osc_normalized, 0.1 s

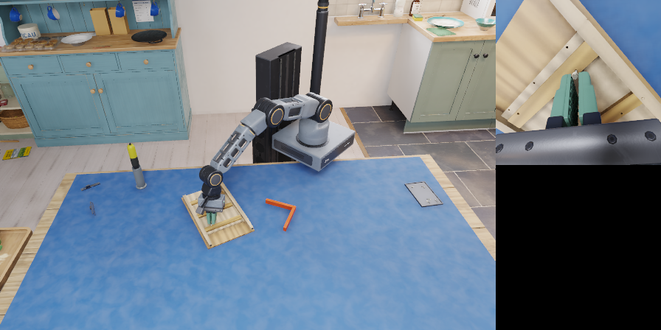R 44 -639 41, 14 -21 -97, -81 -58 1, 6. Base. Camera 861 -1249 1085, -56 56 -61, 72 69 -3

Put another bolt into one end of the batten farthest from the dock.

[0.000, 0.000, -0.005, 0.000, 0.000, 0.000, 1.00, 0.000, 0.000, 0.000]
